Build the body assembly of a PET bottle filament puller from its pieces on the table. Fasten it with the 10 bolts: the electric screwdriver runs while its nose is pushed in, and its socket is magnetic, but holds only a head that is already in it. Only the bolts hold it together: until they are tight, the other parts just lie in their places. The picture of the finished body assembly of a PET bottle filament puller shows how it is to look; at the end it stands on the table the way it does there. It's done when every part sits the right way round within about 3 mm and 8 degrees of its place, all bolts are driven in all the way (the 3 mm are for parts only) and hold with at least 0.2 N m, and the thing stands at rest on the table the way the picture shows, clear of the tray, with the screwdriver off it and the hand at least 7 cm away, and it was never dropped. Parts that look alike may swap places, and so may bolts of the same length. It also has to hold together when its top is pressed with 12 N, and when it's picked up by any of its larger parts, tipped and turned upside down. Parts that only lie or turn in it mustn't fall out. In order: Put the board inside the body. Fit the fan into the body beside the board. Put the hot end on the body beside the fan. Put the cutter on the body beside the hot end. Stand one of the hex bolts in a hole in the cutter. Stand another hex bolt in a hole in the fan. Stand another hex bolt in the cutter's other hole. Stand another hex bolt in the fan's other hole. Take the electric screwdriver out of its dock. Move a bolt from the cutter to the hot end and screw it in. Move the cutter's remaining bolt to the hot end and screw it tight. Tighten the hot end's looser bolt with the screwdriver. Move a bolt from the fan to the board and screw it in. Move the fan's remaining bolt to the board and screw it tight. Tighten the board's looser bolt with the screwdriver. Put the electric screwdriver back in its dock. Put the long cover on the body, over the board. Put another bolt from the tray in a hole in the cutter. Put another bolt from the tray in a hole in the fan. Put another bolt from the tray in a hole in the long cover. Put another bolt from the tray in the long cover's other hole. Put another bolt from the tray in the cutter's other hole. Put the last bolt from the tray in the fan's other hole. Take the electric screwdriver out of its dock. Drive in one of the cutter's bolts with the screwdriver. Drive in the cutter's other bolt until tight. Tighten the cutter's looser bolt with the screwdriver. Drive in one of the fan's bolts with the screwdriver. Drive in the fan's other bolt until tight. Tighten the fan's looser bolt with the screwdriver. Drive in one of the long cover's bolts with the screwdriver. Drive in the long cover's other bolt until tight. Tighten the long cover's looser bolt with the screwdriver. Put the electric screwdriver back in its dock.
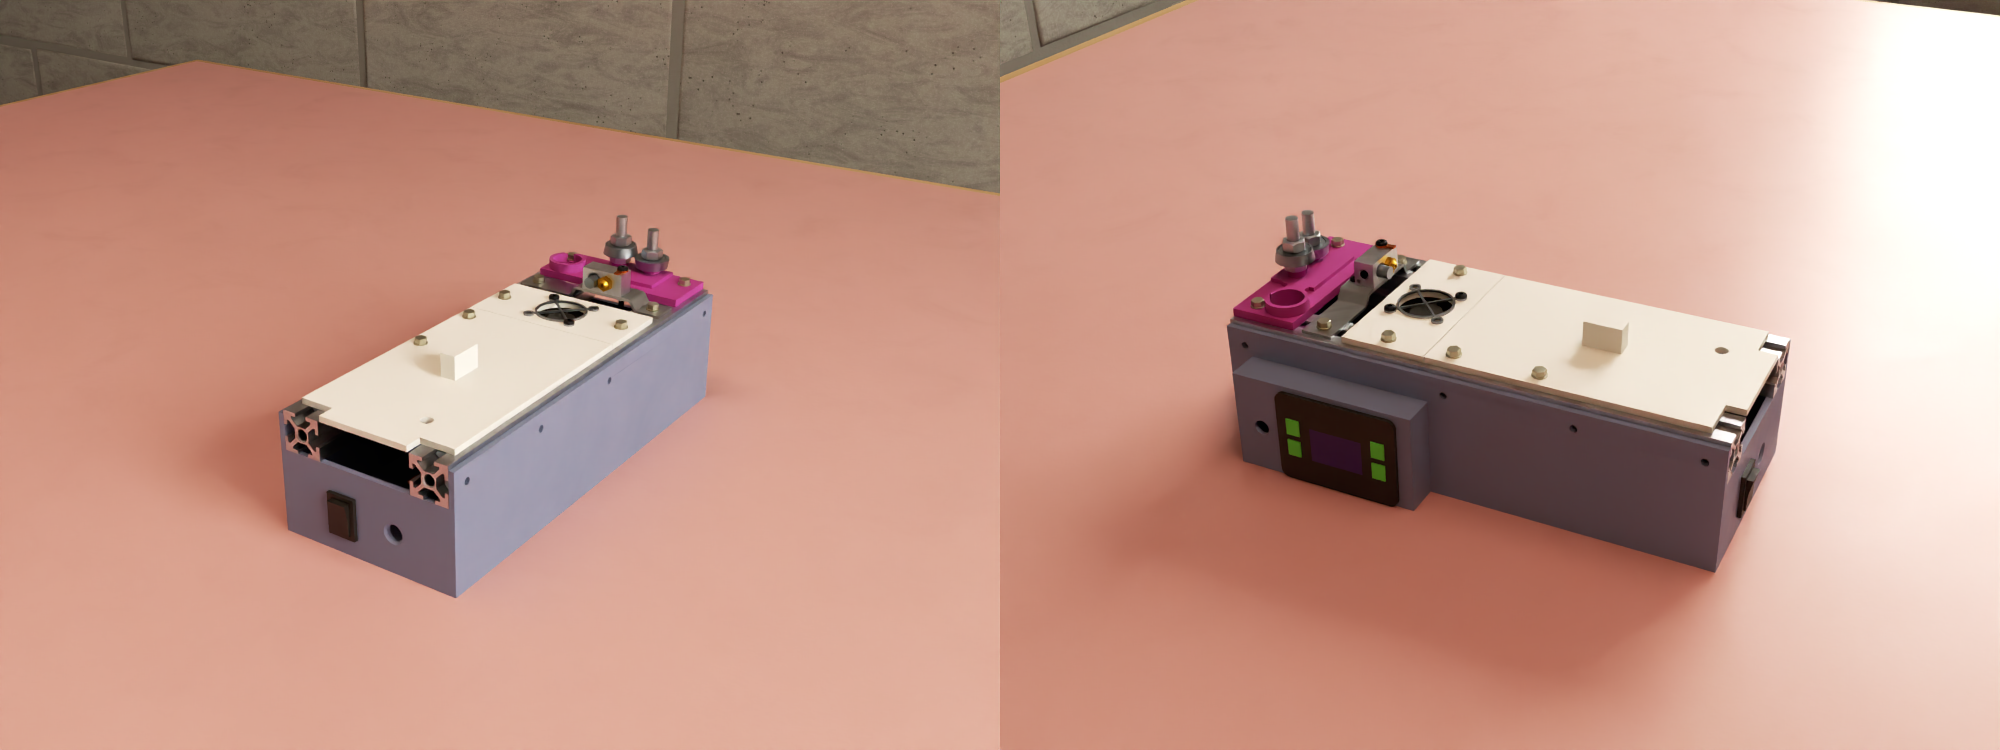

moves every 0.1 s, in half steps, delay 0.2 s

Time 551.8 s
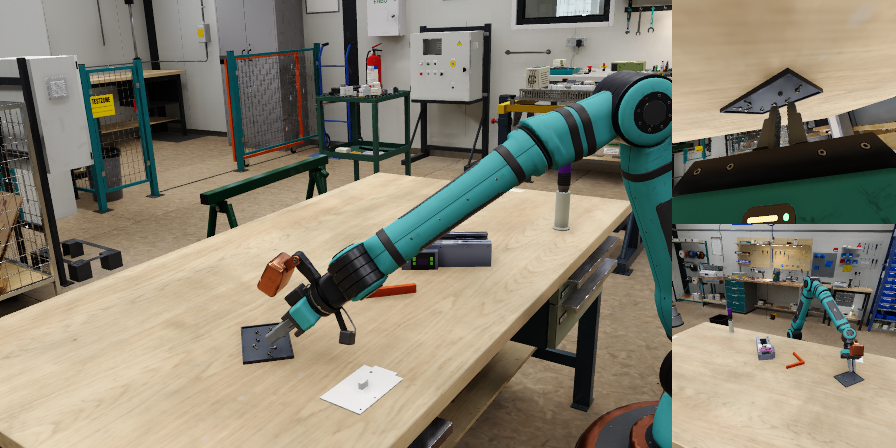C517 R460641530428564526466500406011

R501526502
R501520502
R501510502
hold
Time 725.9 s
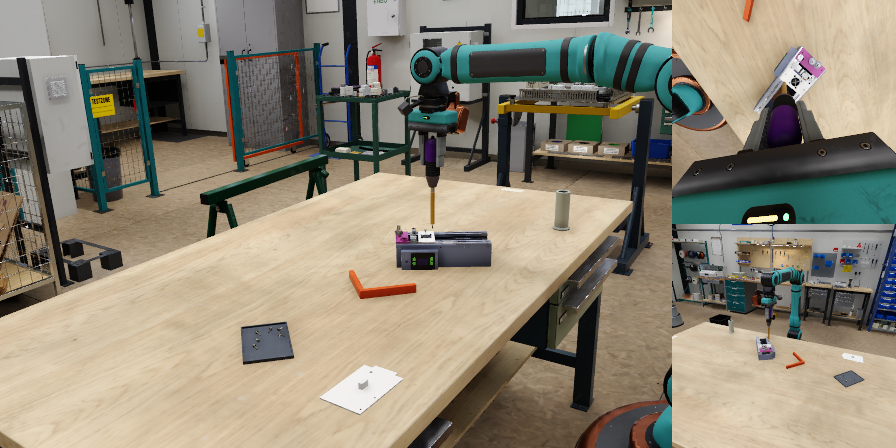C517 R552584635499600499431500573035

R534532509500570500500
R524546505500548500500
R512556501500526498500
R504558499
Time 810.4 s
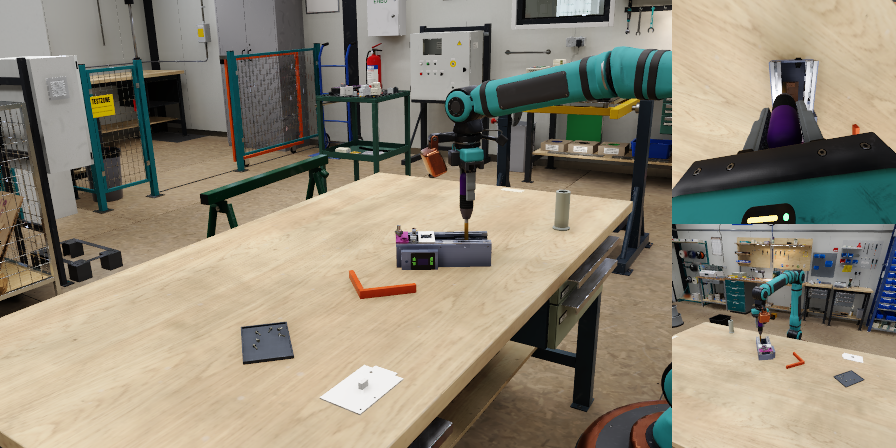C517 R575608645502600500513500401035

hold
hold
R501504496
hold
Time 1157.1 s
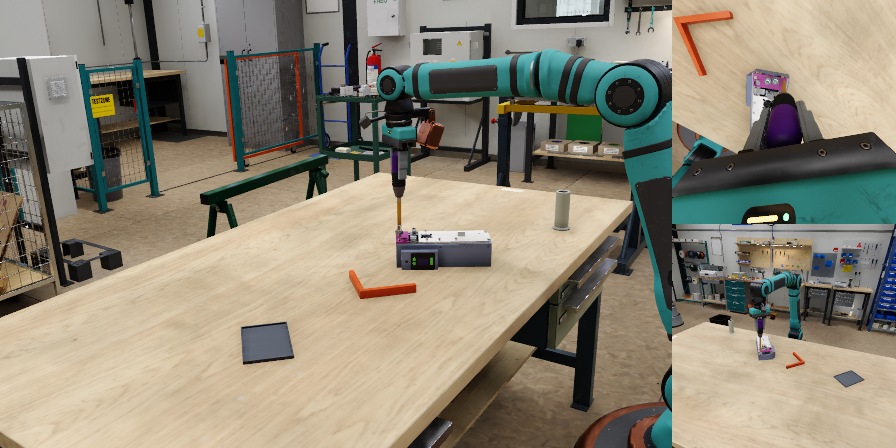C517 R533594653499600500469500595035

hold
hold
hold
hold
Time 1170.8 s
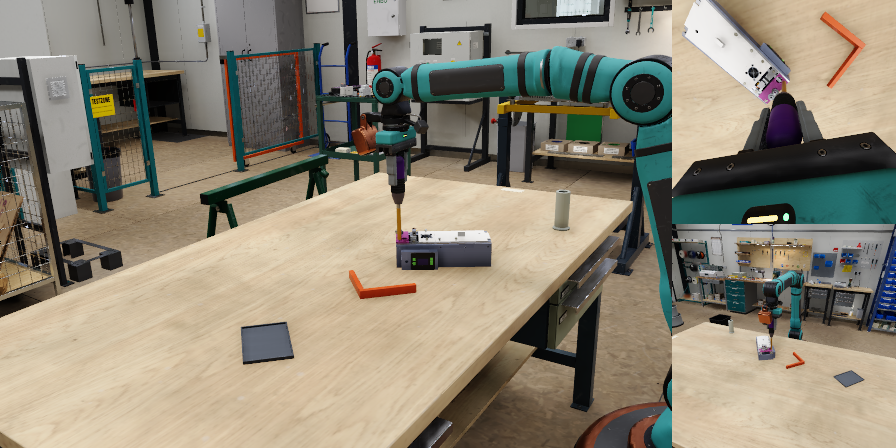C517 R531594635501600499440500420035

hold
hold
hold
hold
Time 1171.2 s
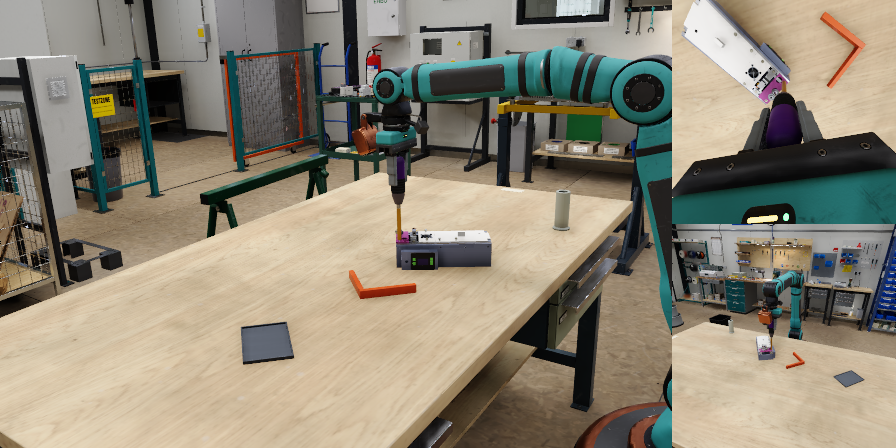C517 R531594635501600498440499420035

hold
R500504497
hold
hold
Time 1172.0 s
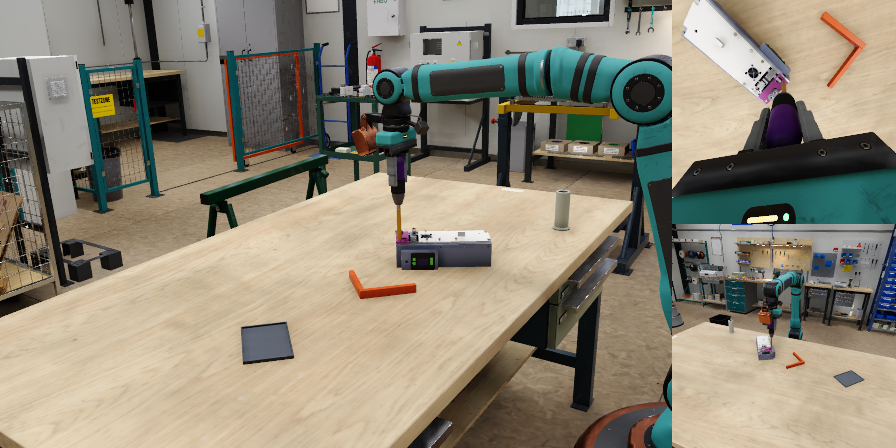C517 R531594635501600499440499420035

R500504497
hold
hold
hold
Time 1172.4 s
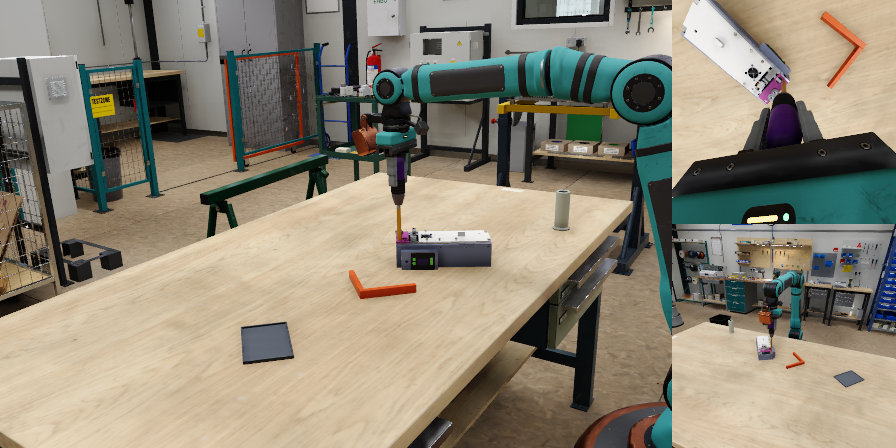C517 R531595635501600499440500420035

R500504497
hold
hold
R500504497
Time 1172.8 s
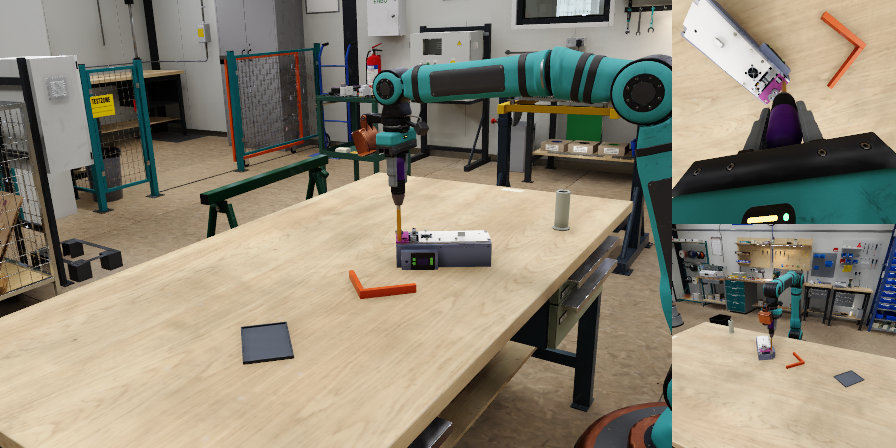C517 R531595635501600499440500420035

hold
hold
R500504500
hold
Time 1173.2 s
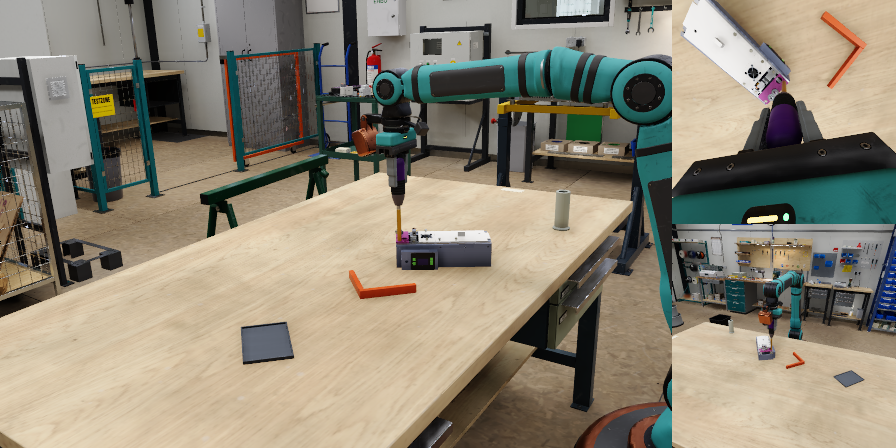C517 R531595635501600499440500420035

hold
R500504497
hold
hold
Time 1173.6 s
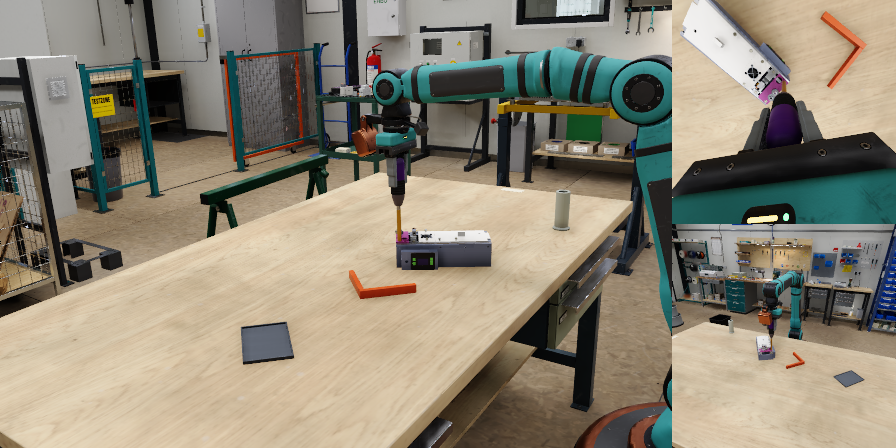C517 R531595635501600498440499420035

hold
hold
hold
hold
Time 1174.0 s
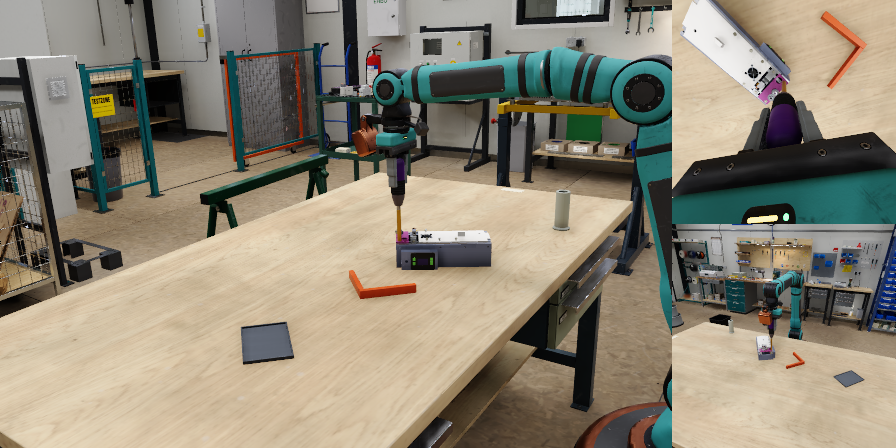C517 R531595635501600499440500420035

hold
hold
hold
hold
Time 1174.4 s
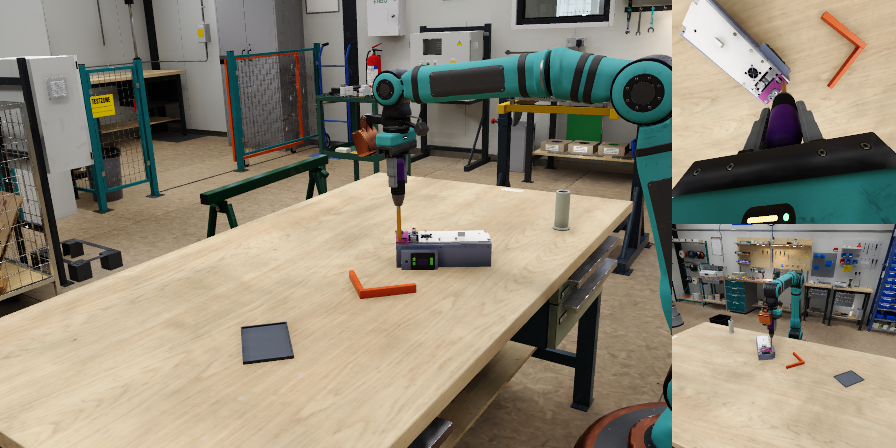C517 R531595635501600499440500420035

hold
hold
hold
hold
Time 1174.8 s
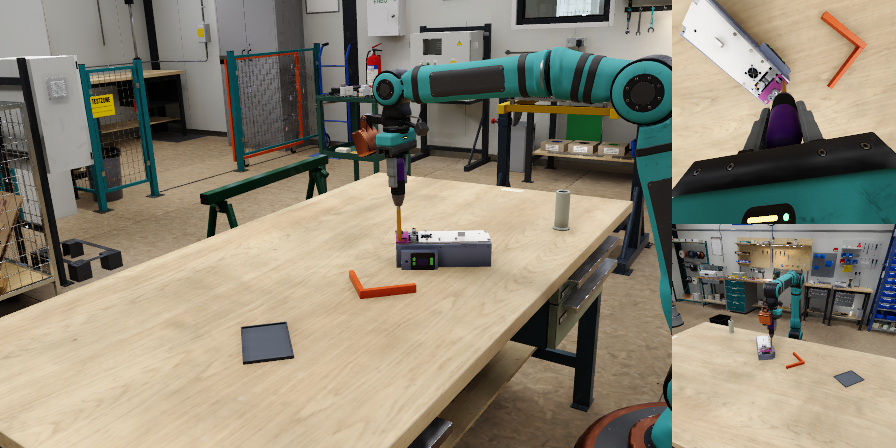C517 R531595635501600499440500420035

hold
hold
hold
hold
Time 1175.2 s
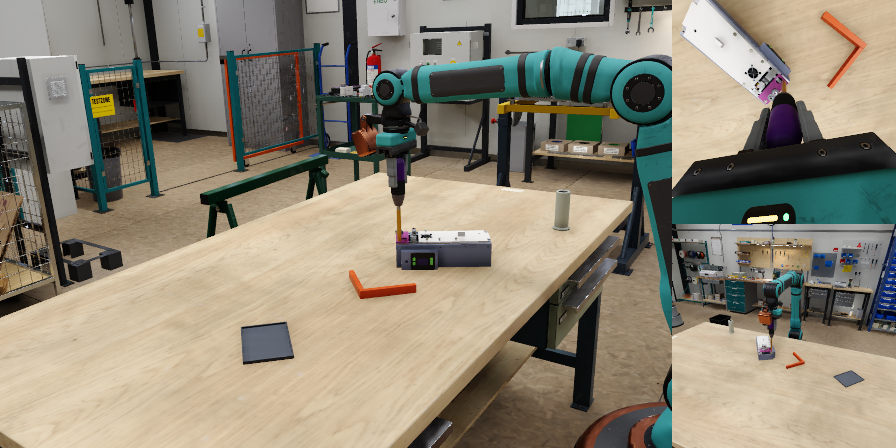C517 R531595635501600499440500420035

hold
hold
hold
hold
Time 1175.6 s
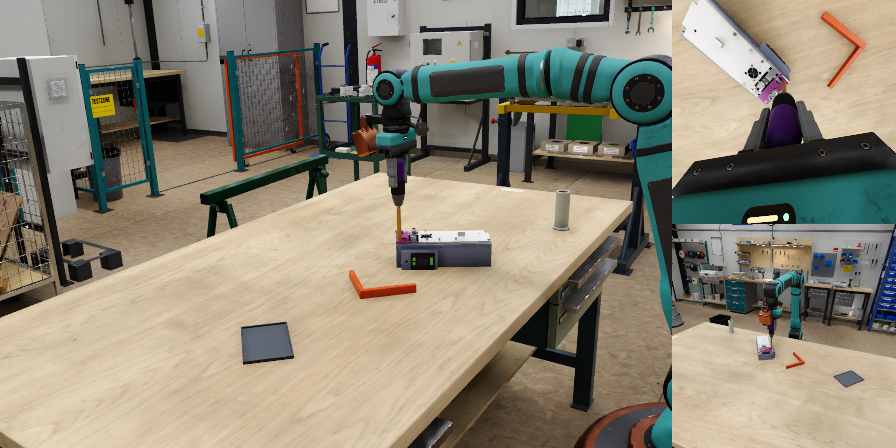C517 R531595635501600499440500420035

hold
hold
hold
hold
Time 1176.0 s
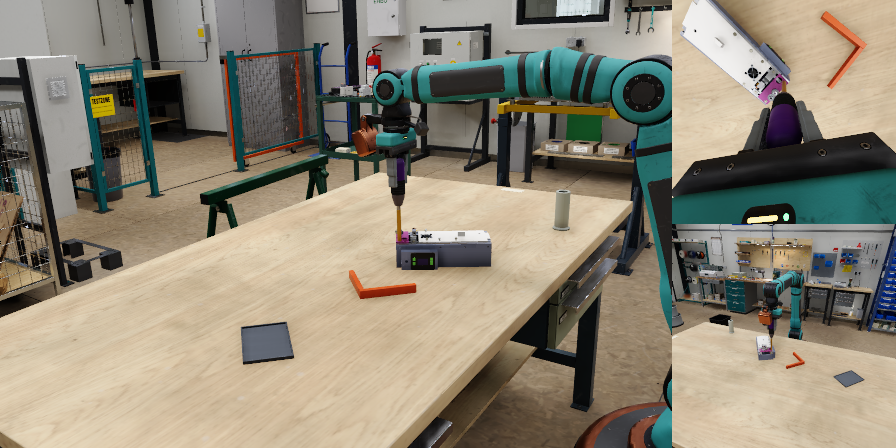C517 R531595635501600499440500420035

R500500497
R500496497498498501500
R499494498498494501500
R499478498498492501500
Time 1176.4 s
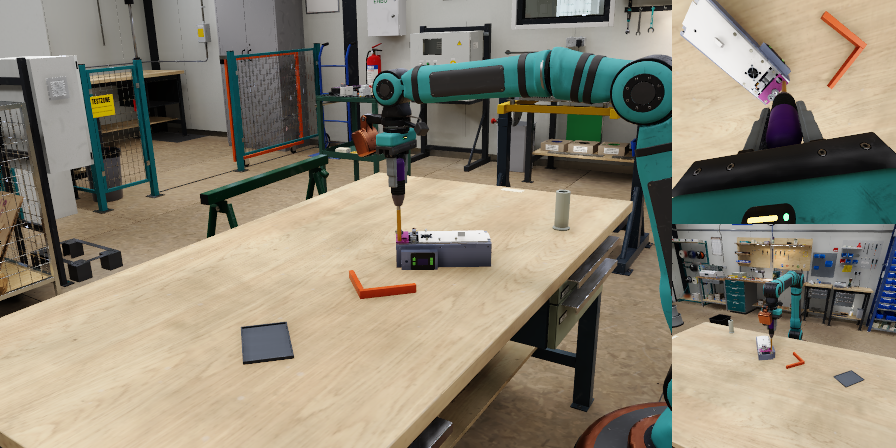C517 R531595635501600499440500420035

R499438498
R501406502
R503408508501504502500
R504440524501512502500
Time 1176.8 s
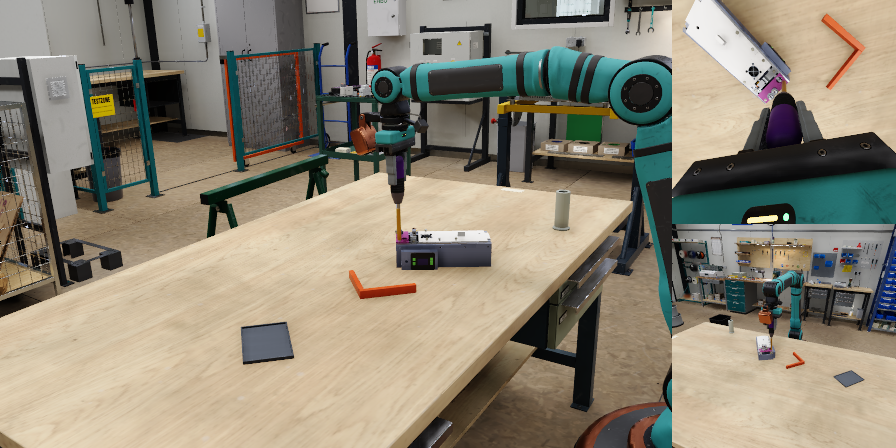C517 R530592635501600498443499418035

R505474545501524502500
R509496566501532502500
R511518575501538502500
R510530569501536501500
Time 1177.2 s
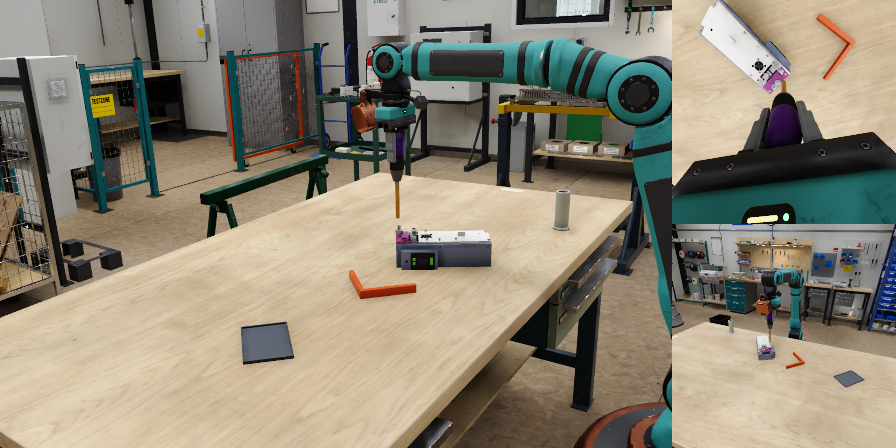C517 R531580639500600498438499422035

R508536548503526500500
R507532525503514500500
R504520508
hold
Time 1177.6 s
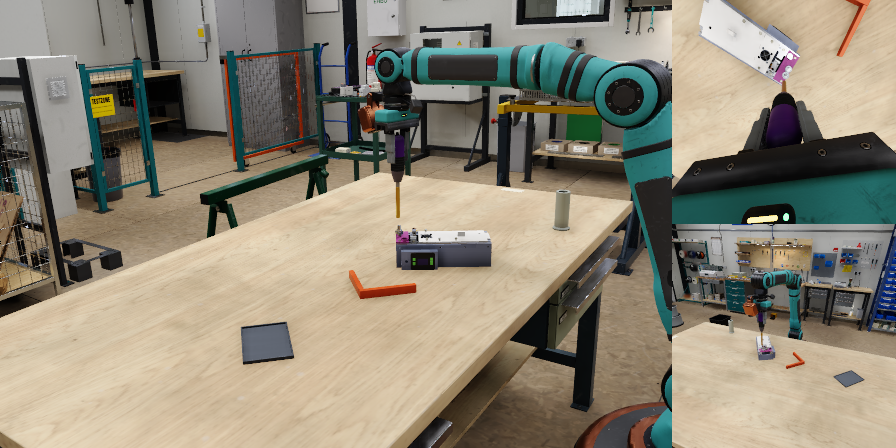C517 R532585651499600498423498436035

hold
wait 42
R501498498
R501504498
R502508497
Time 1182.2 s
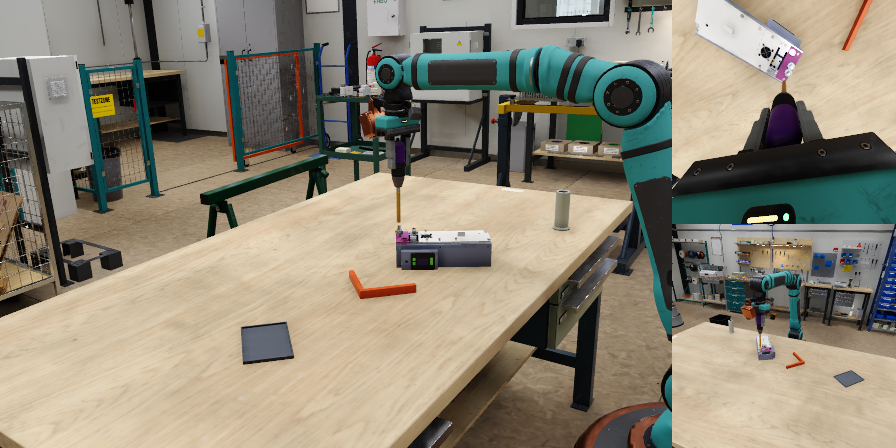C517 R532588652499600499422499438035

R501508496
R504508495
R502508497
R502508497
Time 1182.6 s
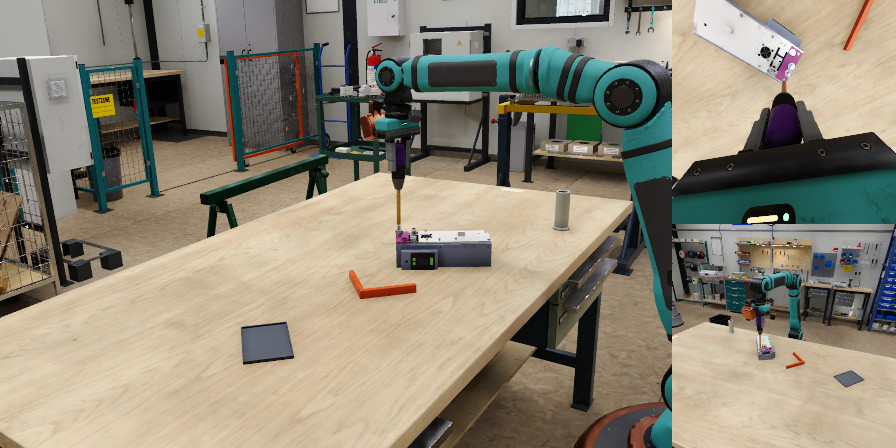C517 R532590652499600499422499438035

R501508498
R502508497
R502506497
R501504496
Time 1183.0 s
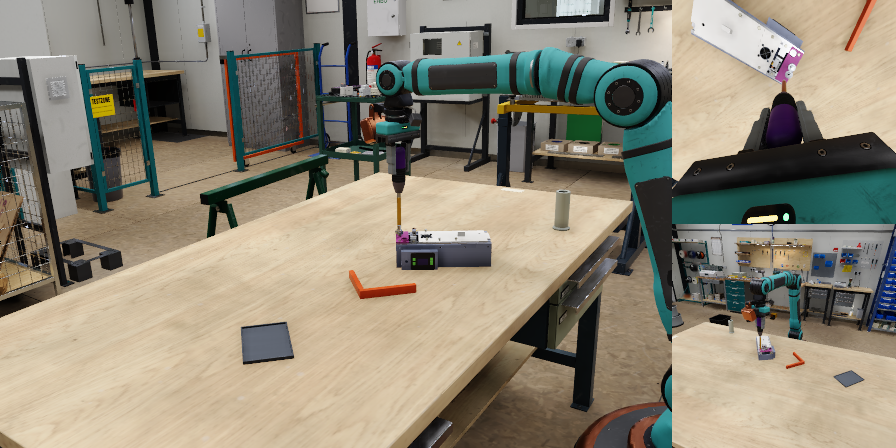C517 R533592652499600499422499438035

R500504497
R500504497
R501502498
R501504498
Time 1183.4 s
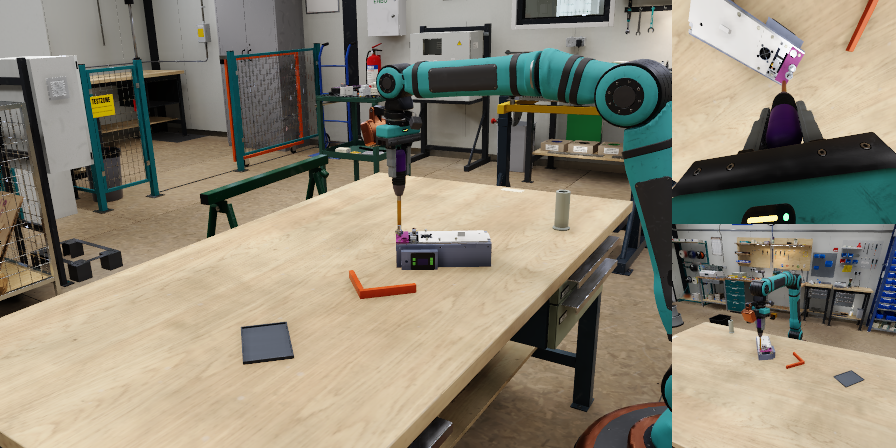C517 R533593652499600499422499438035

R501506498
hold
R500504497
hold
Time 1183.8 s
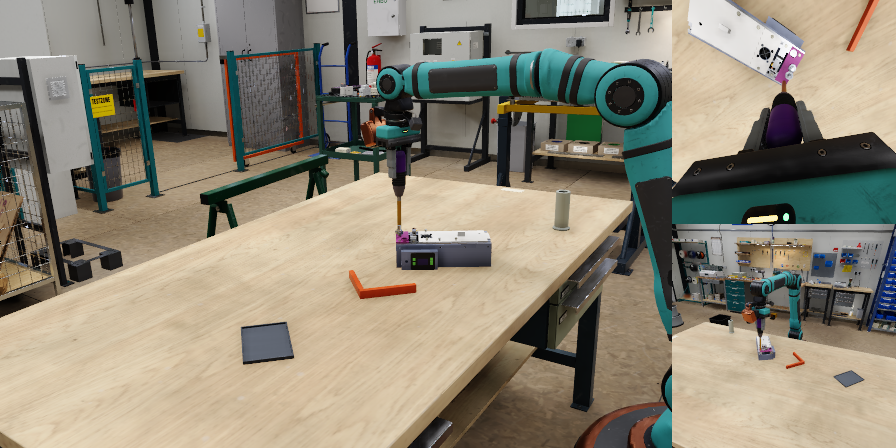C517 R533594652499600500422499438035

hold
hold
hold
hold
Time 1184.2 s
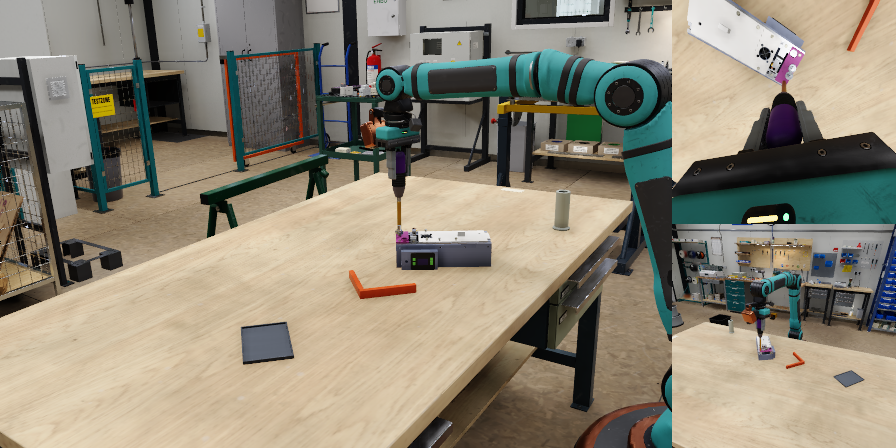C517 R533594652500600500422499438035

R501502498
hold
hold
R502504497
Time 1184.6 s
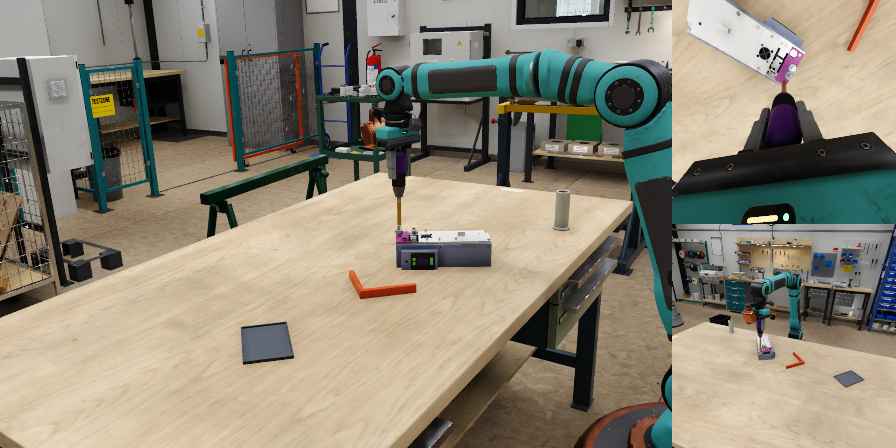C517 R533594652500600500422499438035

hold
hold
hold
hold
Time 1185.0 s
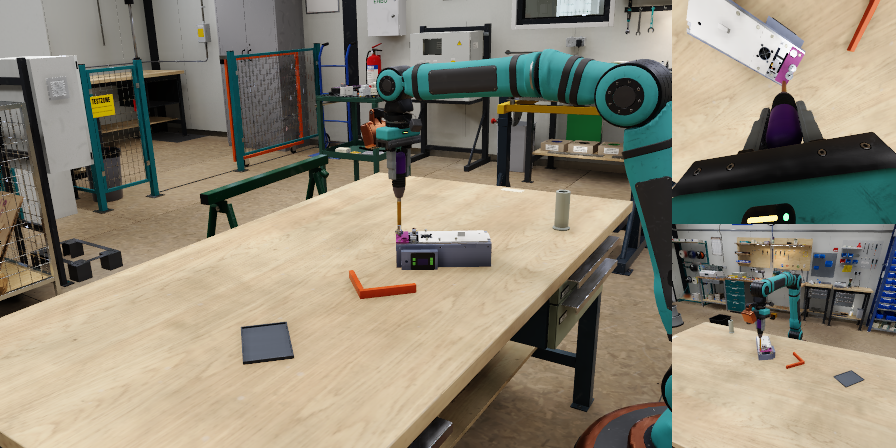C517 R533595652499600500422499438035

hold
R500504497
hold
hold
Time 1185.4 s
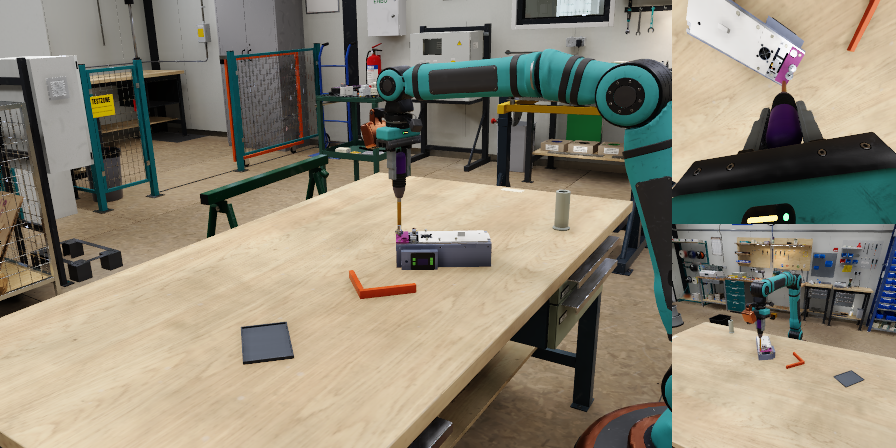C517 R533595652499600500422499438035

hold
hold
R502504497
R501504498
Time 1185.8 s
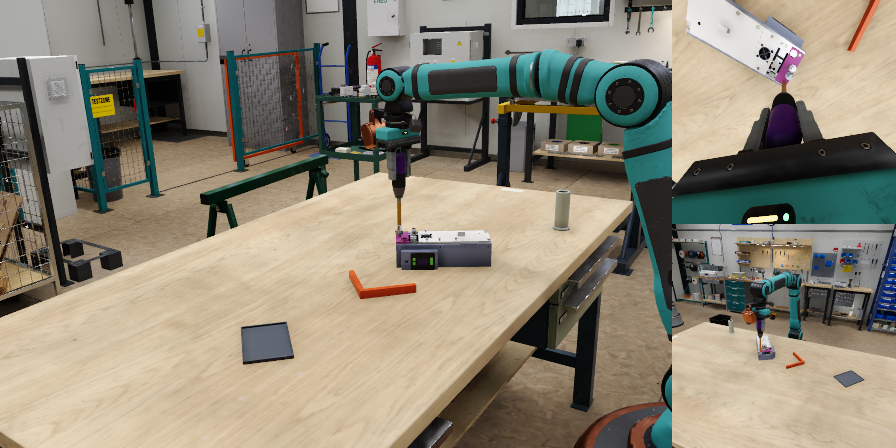C517 R533595652499600500422499438035

hold
hold
R500504497
hold
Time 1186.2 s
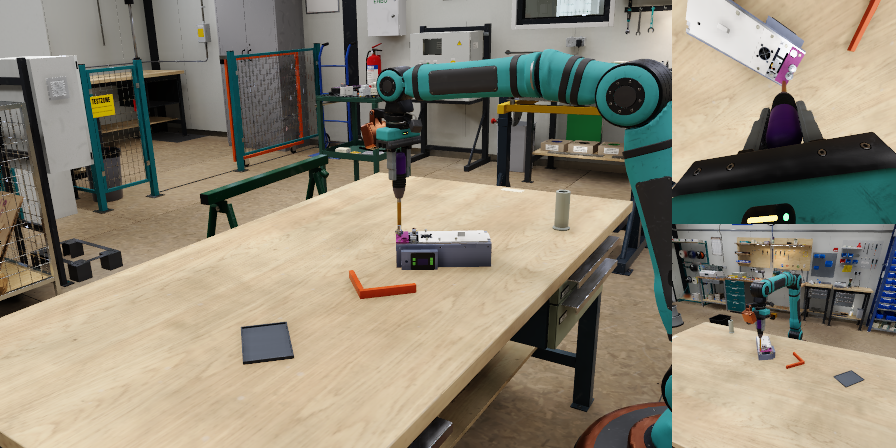C517 R533595652499600500422499438035

R502504497
R501504498
hold
hold
